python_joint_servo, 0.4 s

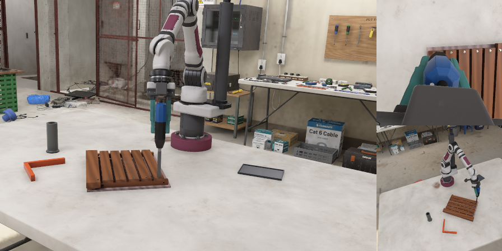R joints -17 24 102 -2 47 -42, 426 162 178, 21 18 -96, 65 -76 0, 31. Camera 1323 849 468, -81 -53 -24, -56 83 5
arm.servo_j([-0.303, 0.421, 1.775, -0.038, 0.819, -0.730])
arm.gripper.move(0.031)

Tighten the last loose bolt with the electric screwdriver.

arm.servo_j([-0.306, 0.431, 1.772, -0.045, 0.817, -0.721])
arm.gripper.move(0.021)
